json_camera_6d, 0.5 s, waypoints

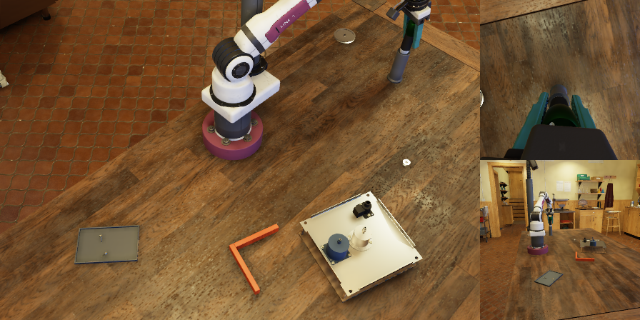R 504 -355 1505, 19 51 84, 43 72 -54, 34. Camera 1880, 2 -61 -79
{"arm": {"position": [0.504, -0.355, 1.505], "rotation": [0.881, -0.465, 0.088, 0.434, 0.721, -0.540], "gripper": 0.034}}

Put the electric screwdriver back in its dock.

{"arm": {"position": [0.504, -0.355, 1.506], "rotation": [0.879, -0.469, 0.082, 0.434, 0.719, -0.543], "gripper": 0.054}}
